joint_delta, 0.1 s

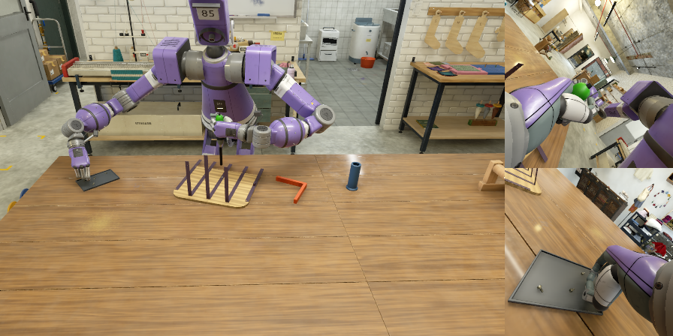R joints 16 53 16 83 89 -63 -61, 420 -459 775, 7 5 -100, 81 59 9, 0, tips 18 39 106, 19 52 108, 7 45 63, -10 42 56. L joints 34 58 -37 130 141 -50 -1, 229 27 1015, -75 -66 4, -66 75 -3, 0, tips 35 -64 103, 20 -38 67, 6 -37 67, -10 -35 60. Torso joints 415. Base. Camera 1486 408 1547, -85 -15 -50, -18 98 2

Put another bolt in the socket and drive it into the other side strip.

R485514515534499493531500t501504498i501496498m500500500r500500500 L573478453500459544612500t499499499i500492490m500492493r499491492 B500500500
